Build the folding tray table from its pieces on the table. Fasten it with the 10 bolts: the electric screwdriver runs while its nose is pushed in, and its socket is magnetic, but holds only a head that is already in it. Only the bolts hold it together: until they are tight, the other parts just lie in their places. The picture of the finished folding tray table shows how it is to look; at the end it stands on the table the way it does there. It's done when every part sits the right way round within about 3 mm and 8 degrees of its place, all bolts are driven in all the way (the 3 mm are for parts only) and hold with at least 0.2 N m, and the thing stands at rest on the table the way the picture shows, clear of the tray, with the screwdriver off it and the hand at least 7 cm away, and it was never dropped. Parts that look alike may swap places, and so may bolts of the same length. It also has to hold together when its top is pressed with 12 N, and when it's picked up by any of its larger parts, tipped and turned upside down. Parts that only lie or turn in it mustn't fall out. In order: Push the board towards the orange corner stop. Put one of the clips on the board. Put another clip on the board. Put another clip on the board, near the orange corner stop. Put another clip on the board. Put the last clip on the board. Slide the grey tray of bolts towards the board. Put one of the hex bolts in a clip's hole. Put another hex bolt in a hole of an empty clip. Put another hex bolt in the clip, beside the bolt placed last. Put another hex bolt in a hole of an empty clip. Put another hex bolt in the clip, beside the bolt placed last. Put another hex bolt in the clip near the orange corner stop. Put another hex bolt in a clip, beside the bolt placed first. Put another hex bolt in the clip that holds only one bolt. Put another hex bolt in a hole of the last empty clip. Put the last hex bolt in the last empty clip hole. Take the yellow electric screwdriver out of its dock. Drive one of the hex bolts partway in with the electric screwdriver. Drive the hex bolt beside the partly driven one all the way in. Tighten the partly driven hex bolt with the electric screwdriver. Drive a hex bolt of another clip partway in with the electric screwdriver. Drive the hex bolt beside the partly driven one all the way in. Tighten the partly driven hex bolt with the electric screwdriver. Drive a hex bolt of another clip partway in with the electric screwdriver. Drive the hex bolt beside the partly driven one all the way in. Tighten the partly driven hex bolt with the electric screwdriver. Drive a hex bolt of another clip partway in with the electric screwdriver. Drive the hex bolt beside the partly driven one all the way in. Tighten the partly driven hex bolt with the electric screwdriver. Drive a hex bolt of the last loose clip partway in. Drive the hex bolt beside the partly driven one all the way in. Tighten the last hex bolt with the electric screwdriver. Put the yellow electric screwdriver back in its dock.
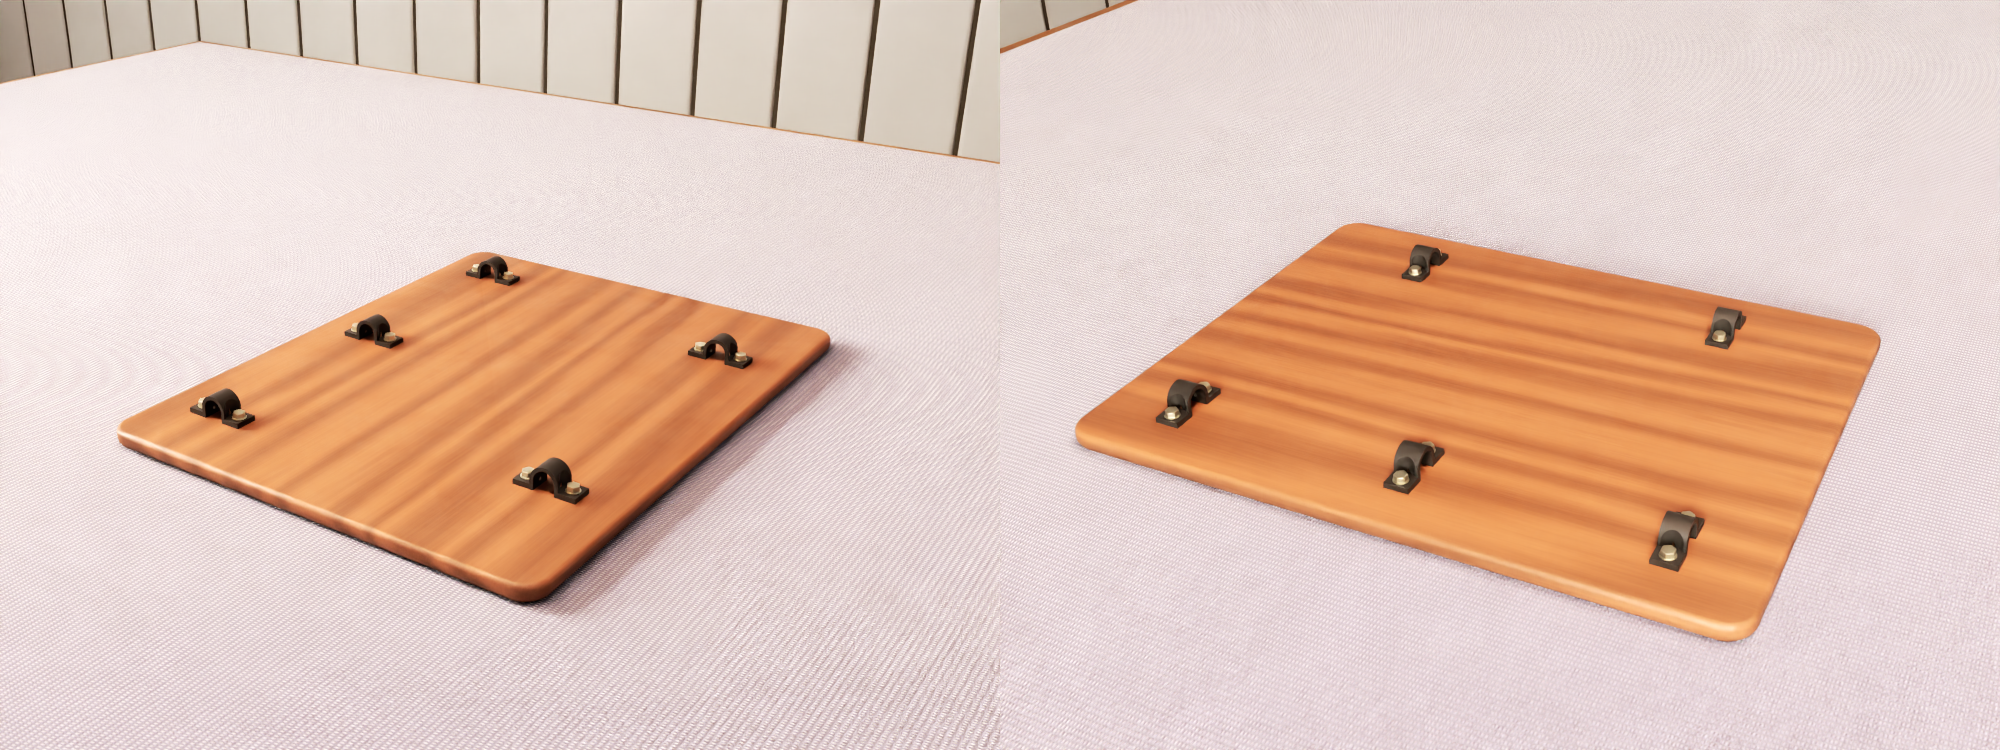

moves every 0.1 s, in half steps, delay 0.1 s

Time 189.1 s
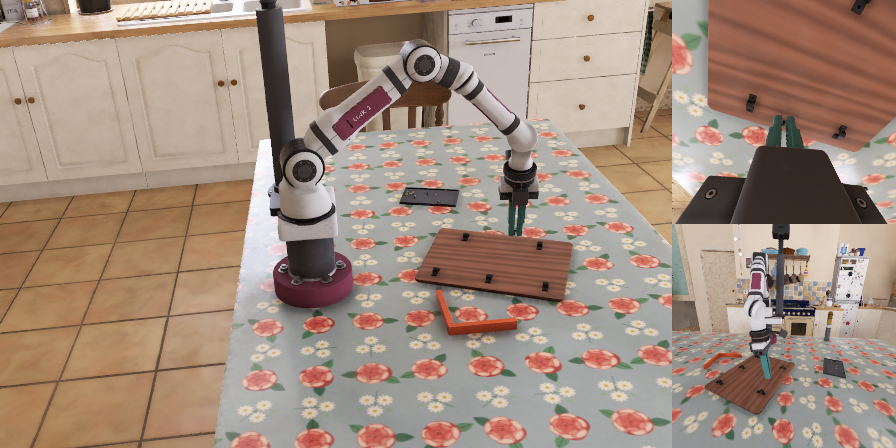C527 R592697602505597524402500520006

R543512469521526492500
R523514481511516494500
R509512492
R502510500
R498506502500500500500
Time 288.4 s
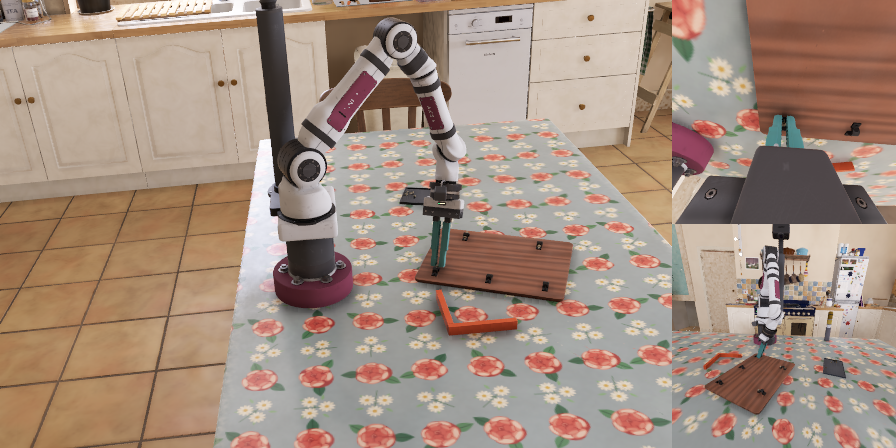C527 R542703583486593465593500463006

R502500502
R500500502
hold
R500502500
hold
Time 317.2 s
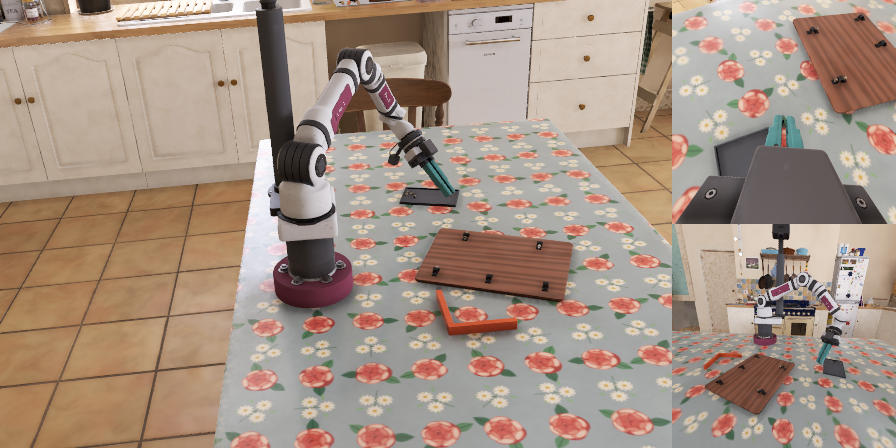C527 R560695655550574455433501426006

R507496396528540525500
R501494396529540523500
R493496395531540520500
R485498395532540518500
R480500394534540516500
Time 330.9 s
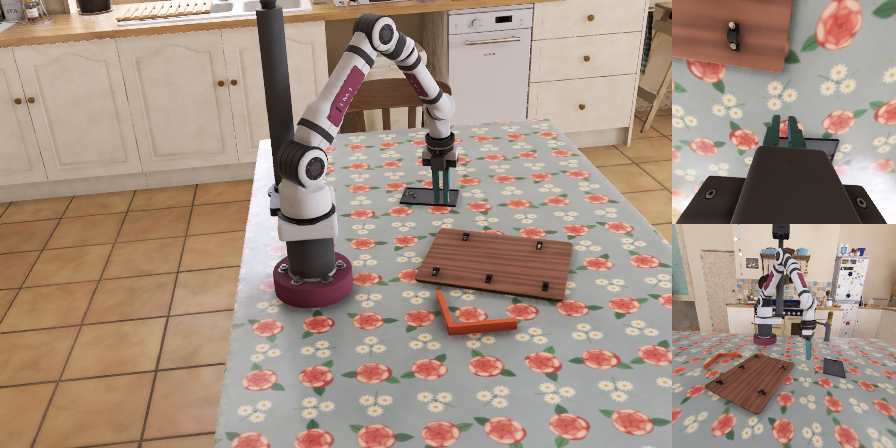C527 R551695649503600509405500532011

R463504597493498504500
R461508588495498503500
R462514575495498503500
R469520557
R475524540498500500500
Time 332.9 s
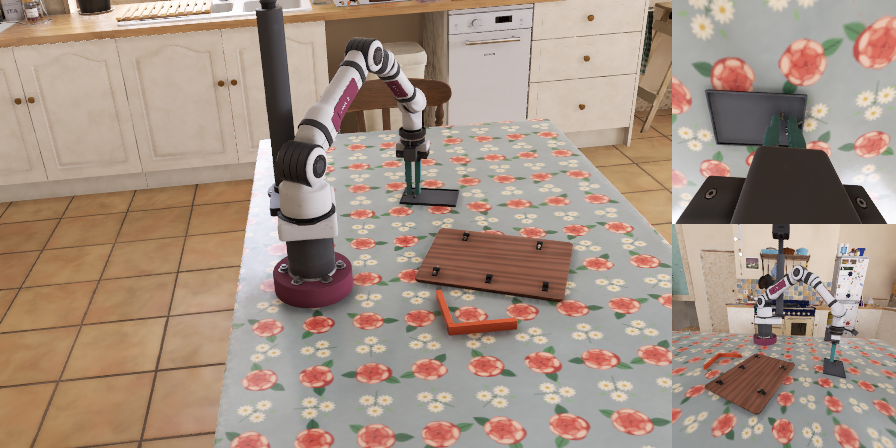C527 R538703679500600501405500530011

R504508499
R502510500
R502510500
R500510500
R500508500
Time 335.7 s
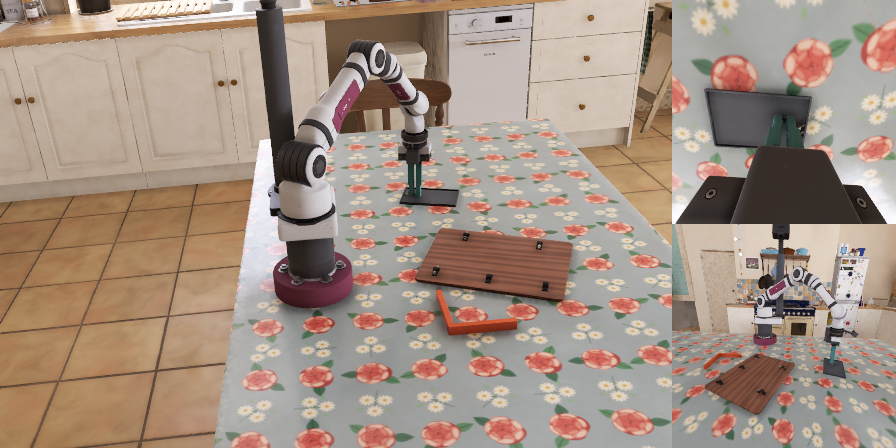C527 R539705678500600501403499526006

R498494500500444500500
R500496500500430500500
R500498500500422500500
R500500500500420500500
R500500500500420500500
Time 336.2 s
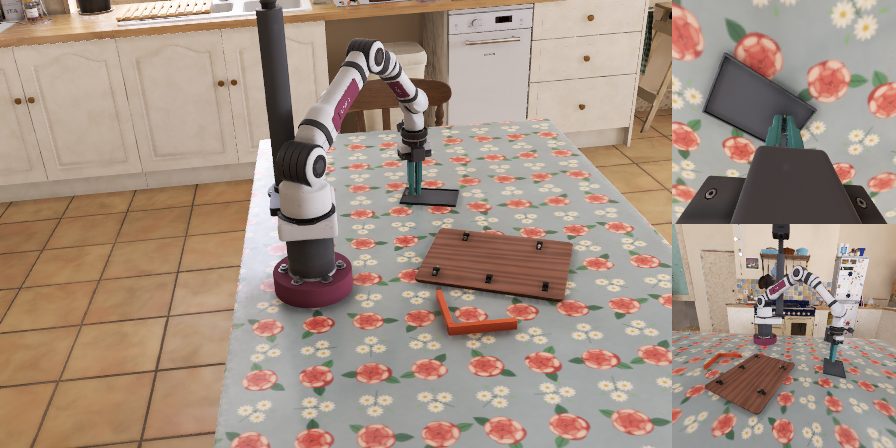C527 R539703678500600501406500466006

R500500500500420500500
R500500500500420500500
R498500500500420500500
R498500500500422500500
R498500500500424500500
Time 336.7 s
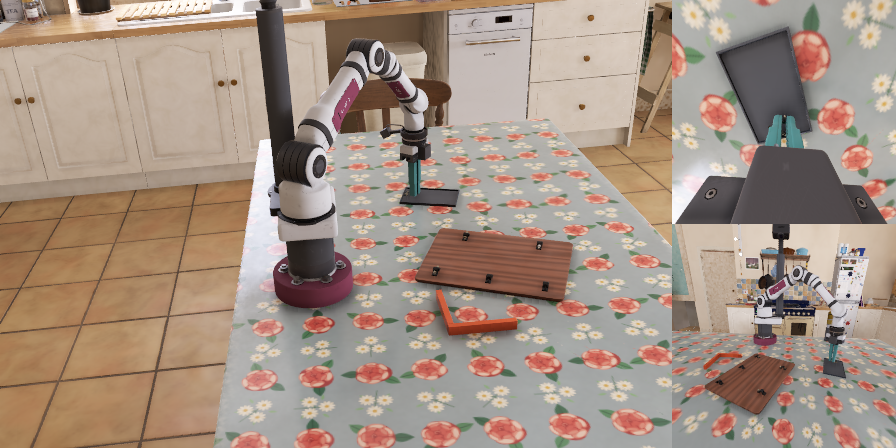C527 R539703679500600501452501412006

R500502500498432500500
R500504500498446500500
R500508500500460500500
R500510500502476500500
R502510500
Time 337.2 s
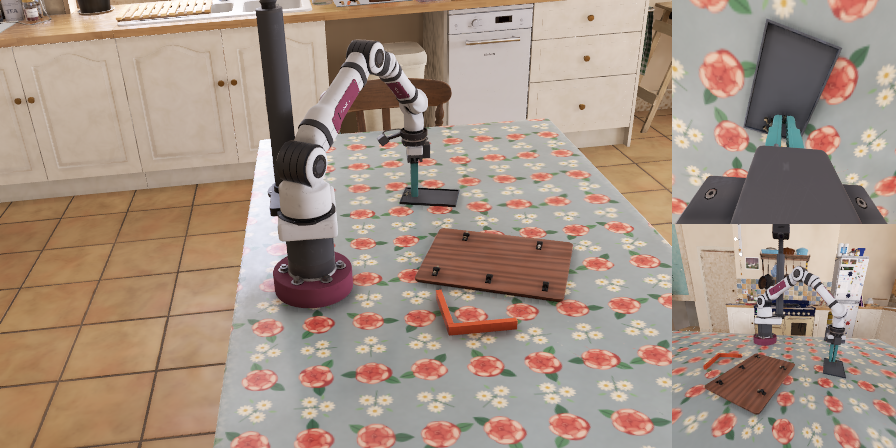C527 R539704679500600500499500400006

R502506500500498500500
R500504500
hold
hold
hold
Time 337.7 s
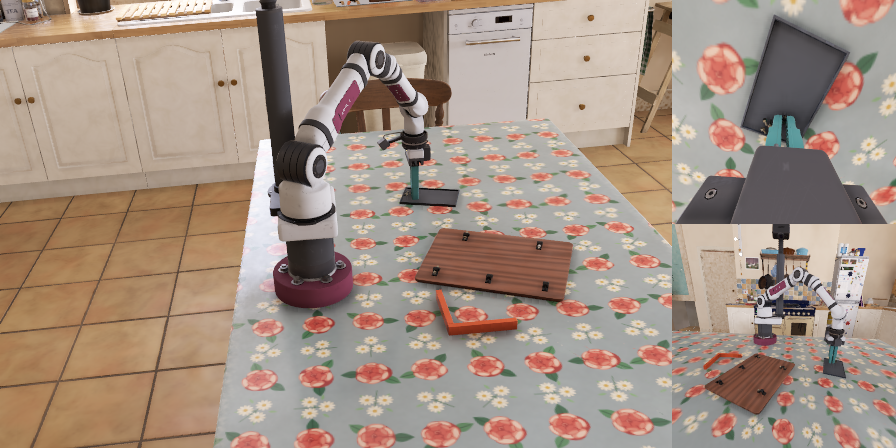C527 R539706678500600501503501400006

hold
hold
R500500500500500500515
R500500500500500500504
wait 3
R500496500
R500492502
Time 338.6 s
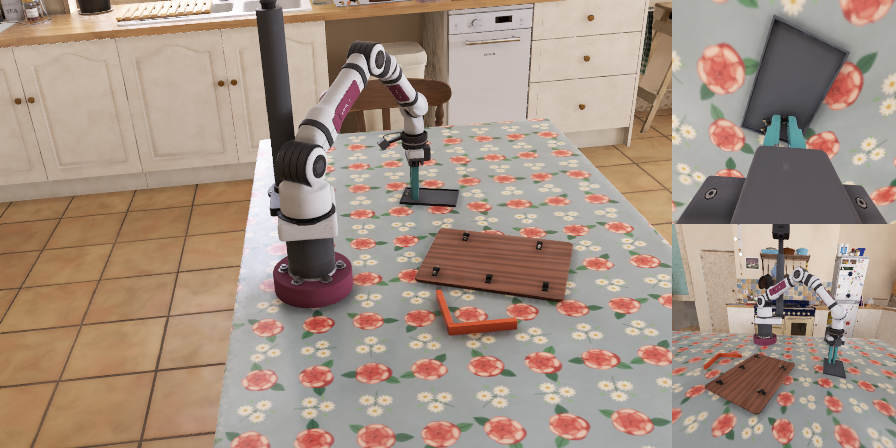C527 R539706678500600501503501400010

R500488500
R500488500
R500490500
R502492500
hold
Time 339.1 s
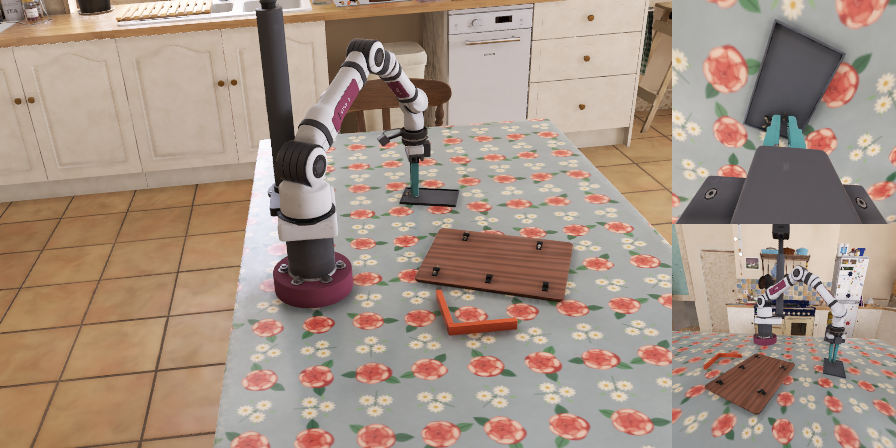C527 R539703679500600501503501400010

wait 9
R500498500
R498492500
R498486500499500496500
R502482500500500492500
R504480497499500484500
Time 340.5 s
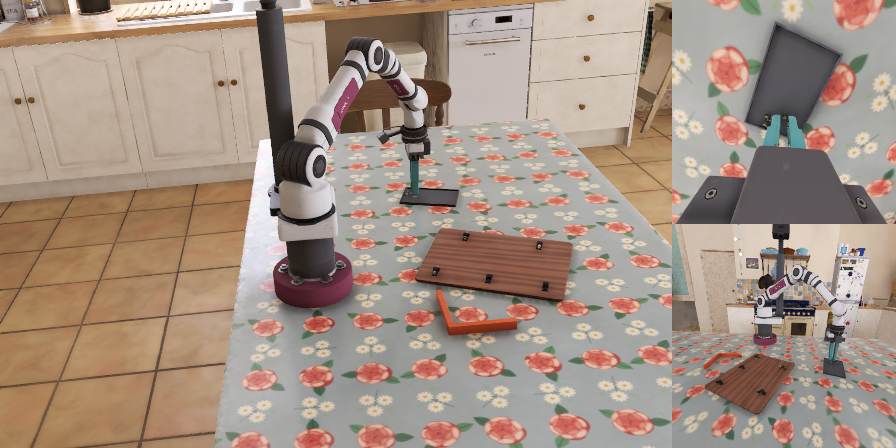C527 R539701679502600501503501400010

R505480497497500476500
R507482496498502470500
R508486498499500465500
R506490501501500463500
R504492501501500463500
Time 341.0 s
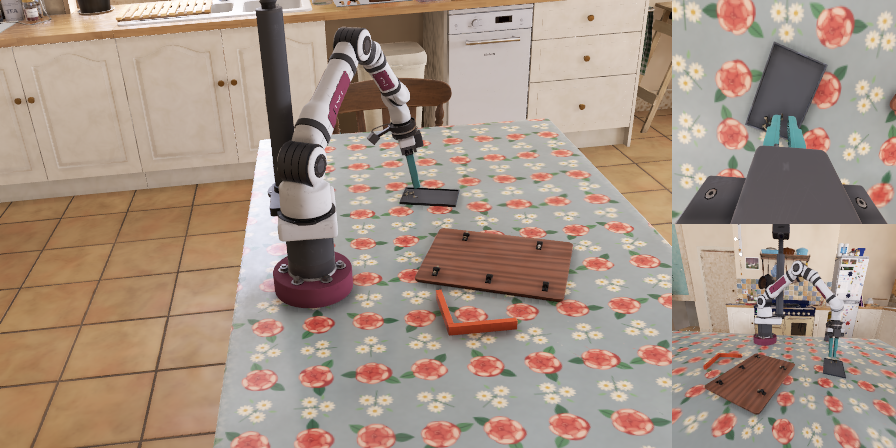C527 R540696678526596500503500400010

R504494499501500463500
R504496497499500464500
R506496499498502462500
R506496499500502459500
R506494501501500457500
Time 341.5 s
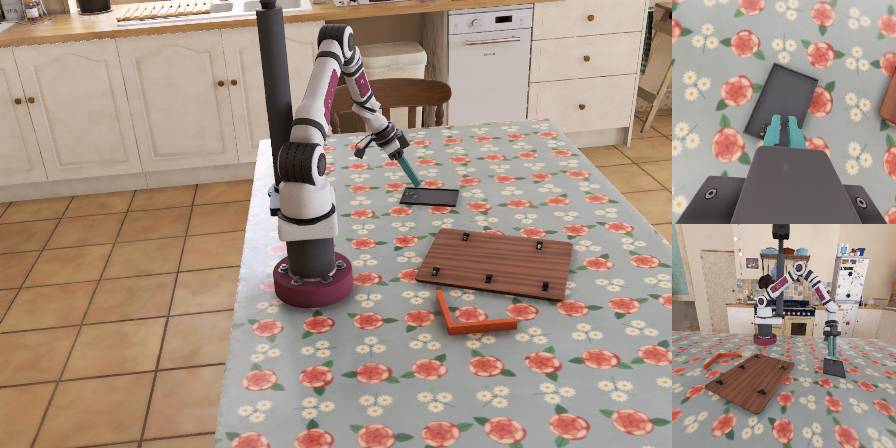C527 R541695677553585500502499400010

R507492503502498459500
R505492505503498465500
R503494505503498473500
R503498504503500483500
R502498502
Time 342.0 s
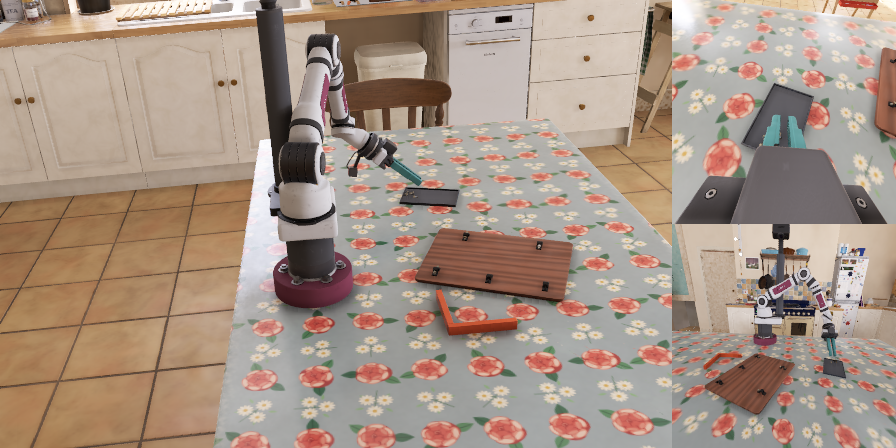C527 R542694678577563502503500400010

hold
hold
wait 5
R498502500
R498506500
R496510501
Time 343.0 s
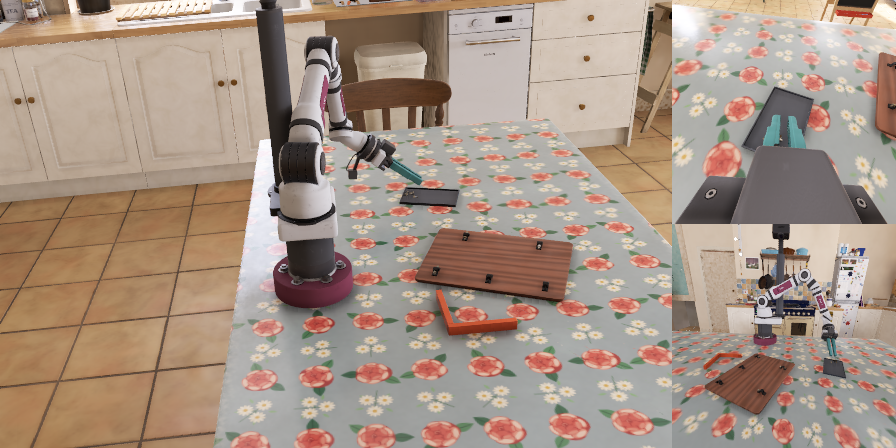C527 R542694678579561502502500400010

R496512501
R496512501
R496512501
R496512501
R496512501
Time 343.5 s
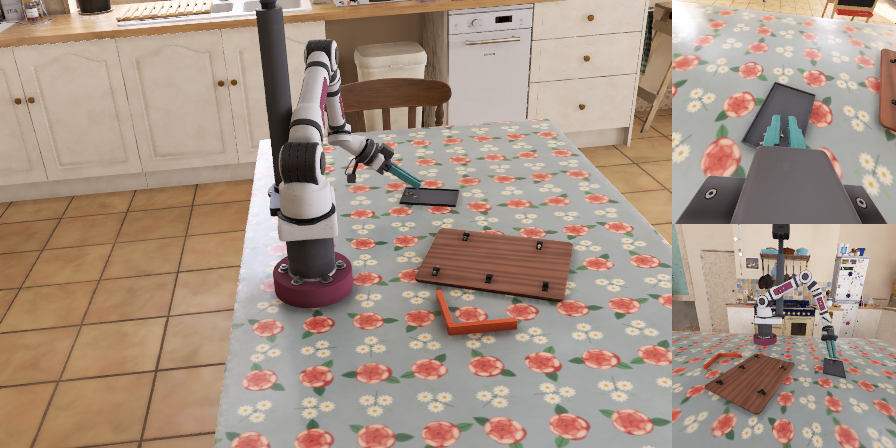C527 R541697678579561502502500400010

R496510501
R496510501
R496510501
R496512501
R496512501
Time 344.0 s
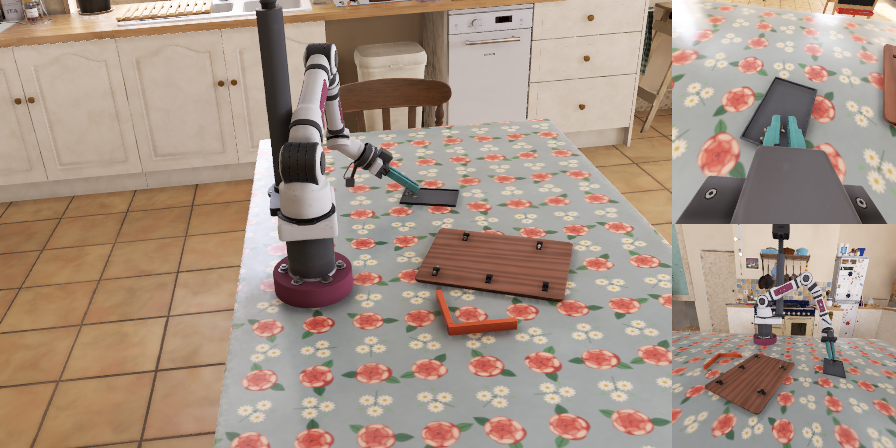C527 R540700678579561502502500400010

R498512500
R500512498
R500510498
R500508498
R500506500
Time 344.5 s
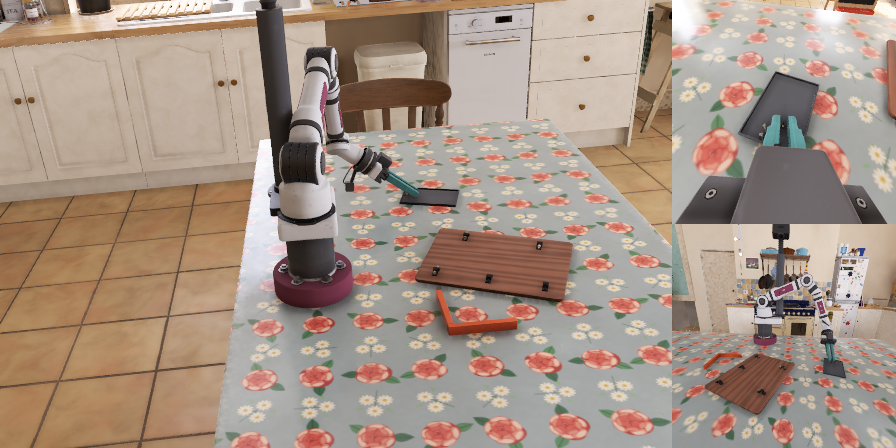C527 R540703678579561502502500400010

R500506500
R500506500
R500508500
R500508500
R500500500
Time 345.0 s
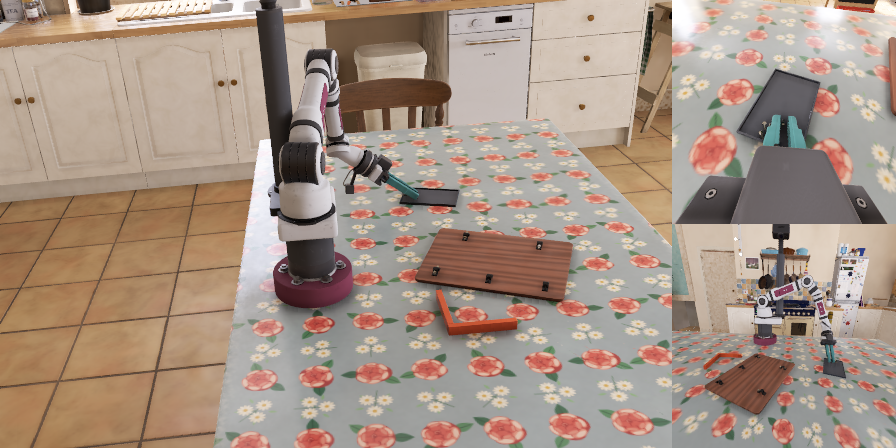C527 R540704678579561502502500400010

hold
hold
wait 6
R500500500500500500490
hold
hold
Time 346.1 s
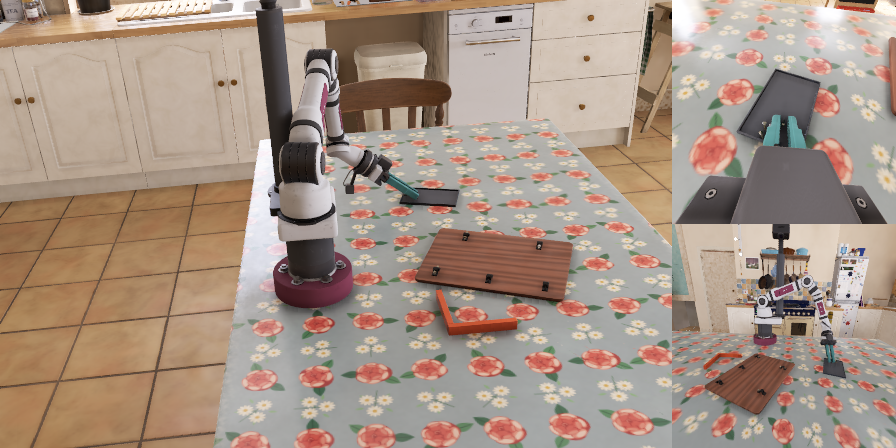C527 R540704678579561502502500400010

hold
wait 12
R500494500
R500488498
R503478495498500498500
R508470490496500499500
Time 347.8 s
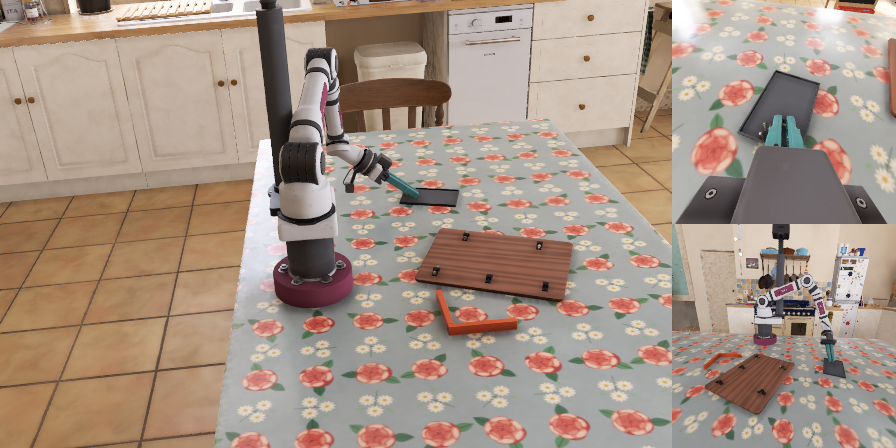C527 R540703678579561502502500400006

R522464477488500502500
R537464462478502504500
R552470444469502508500
R561476430462502512500
R565482417456500515500
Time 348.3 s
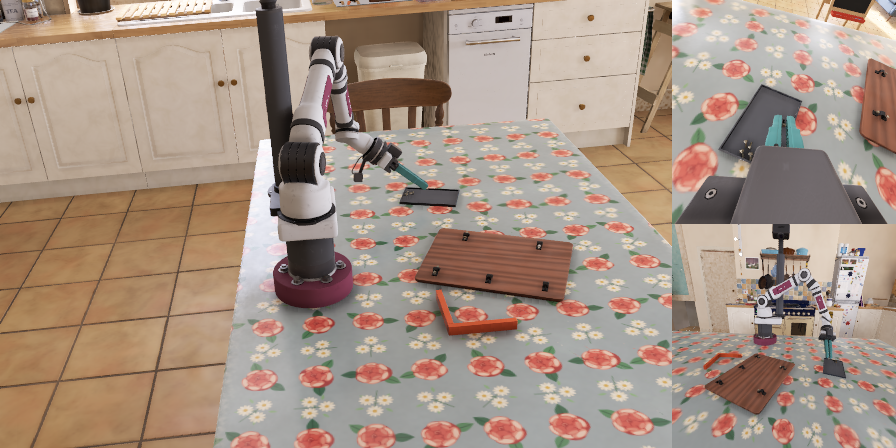C527 R547695671577563494503486401006

R564486411455498519500
R560492404456498525500
R556494403457496529500
R549498400460494533500
R542498397462494534500
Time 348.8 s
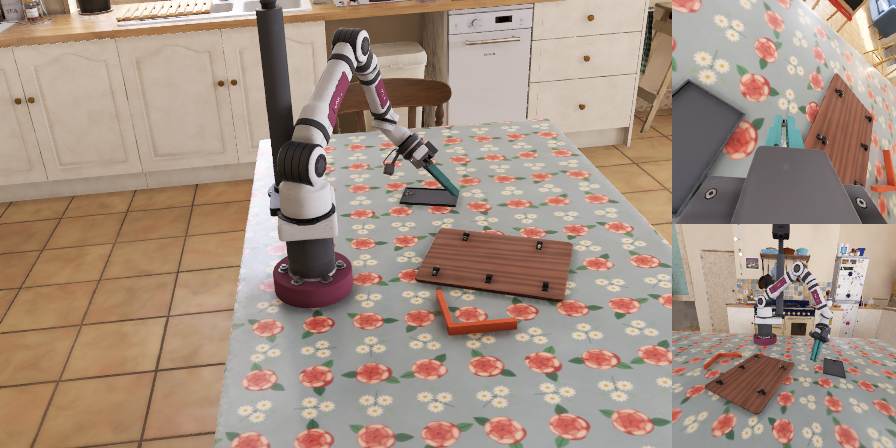C527 R563692648564570470513452413006

R533500393467492537500
R523500393470490541500
R517500394474488544500
R516500399479488545500
R511504402483486546500
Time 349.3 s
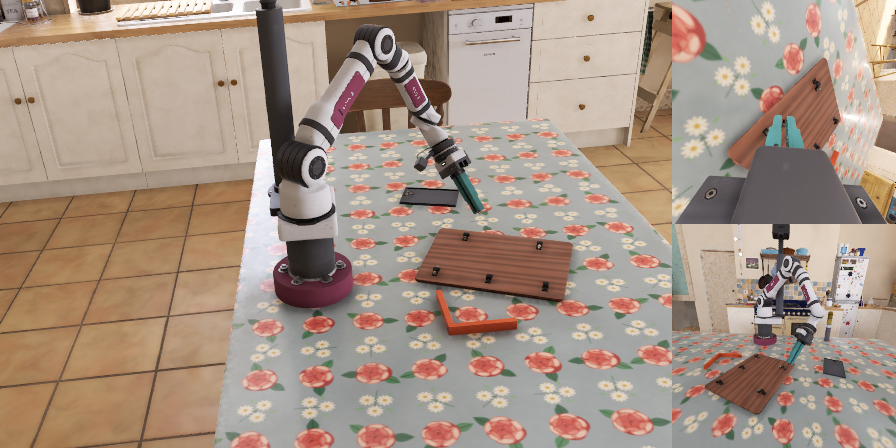C527 R572691621542578454540439432006

R503506405487484548500
R498508409494482548500
R496508411497480547500
R493510416503480544500
R490510422507480544500
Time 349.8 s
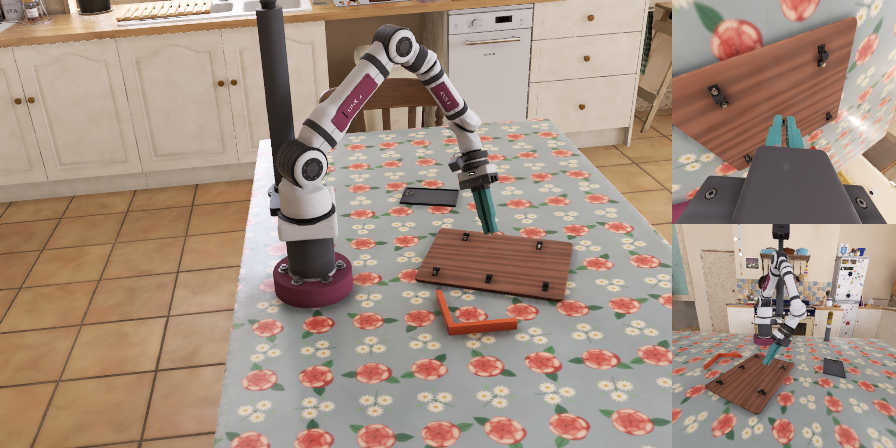C527 R573693594512587452575460447006

R487512427511478543500
R484516434512476538500
R483518446513480532500
R485520458513484524500
R490522473509490514500
